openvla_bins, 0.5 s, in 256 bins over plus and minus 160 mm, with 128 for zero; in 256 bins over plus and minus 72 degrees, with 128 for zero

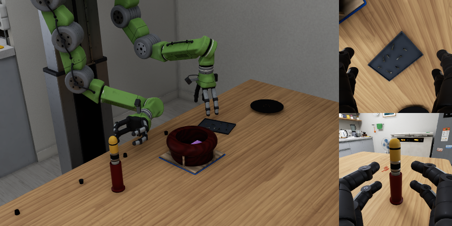R -152 83 1529, -33 42 -85, -94 -11 31, 49, tips 19 -32 147, 18 33 147, -18 33 147, -18 -32 147. L 154 -32 1836, 3 90 43, -28 -40 87, 126, tips 18 74 147, 18 -74 147, -18 -74 147, -18 74 147. Base. Camera 883, -4 -90 -43

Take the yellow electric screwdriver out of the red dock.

120 138 108 127 128 128 68 128 134 127 128 119 126 128 119 126 128 137 126 128 128 128 128 128 128 255 128 128 128 128 128 128 128 128 128 128 128 128 128 128 128
